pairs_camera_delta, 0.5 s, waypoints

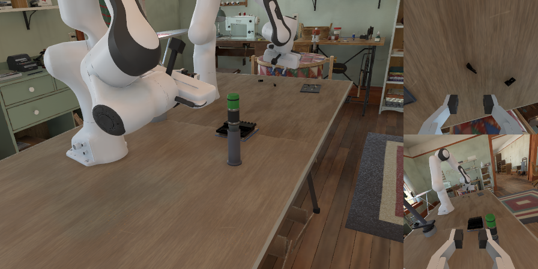R -32 -147 805, 50 -44 75, 86 38 -35, 21. L 430 -357 1798, -11 88 47, -80 -36 48, 36. Camera 1251, -6 -92 -39

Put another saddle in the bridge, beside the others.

R: position x=+0 y=+0 z=+0 | L: position x=+2 y=+24 z=+20 rotation rx=-12.5 ry=+25.7 rz=+18.5
